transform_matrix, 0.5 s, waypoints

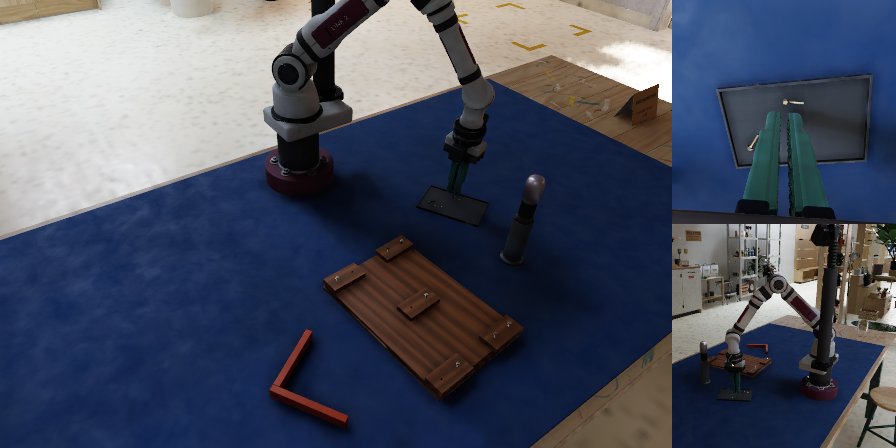R 286 252 37, -5 -1 -100, 96 29 -5, 6. Camera 923 -510 741, -63 42 -65, 55 83 1
matrix: -0.286 0.957 -0.051 0.286 0.958 0.286 -0.012 0.252 0.003 -0.052 -0.999 0.037; gripper: 0.006

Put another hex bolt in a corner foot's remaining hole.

matrix: -0.286 0.957 -0.051 0.283 0.958 0.286 -0.013 0.256 0.002 -0.052 -0.999 0.021; gripper: 0.008
